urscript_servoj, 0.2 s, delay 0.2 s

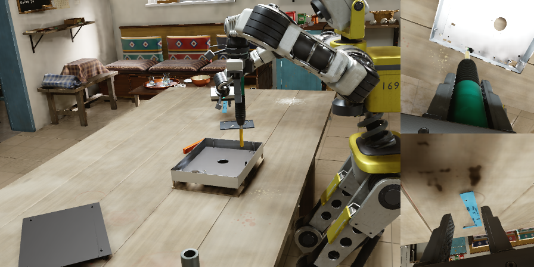R joints 88 55 -124 60 -121 66 -70, 498 -619 52, 6 -70 -71, 100 9 0, 36. L joints 127 29 -106 110 -59 83 69, 360 75 283, 0 0 -100, -10 -100 0, 31. Torso joints 366. Base. Camera 238 1359 647, 18 -92 -34, -98 -16 -7
servoj([1.5429, 0.9568, -2.1678, 1.0487, -2.1200, 1.1473, -1.2262]) # right
rq_move(171) # right
servoj([2.2226, 0.4977, -1.8522, 1.9256, -1.0212, 1.4413, 1.2099]) # left
rq_move(183) # left
set_torso([0.366])
set_base([0.000, 0.000, 0.0000])

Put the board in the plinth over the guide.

servoj([1.5107, 0.9362, -2.1620, 0.9843, -2.1082, 1.1116, -1.2437]) # right
servoj([2.2239, 0.4976, -1.8509, 1.9245, -1.0195, 1.4434, 1.2095]) # left
rq_move(255) # left
set_base([0.000, 0.000, -0.0005])
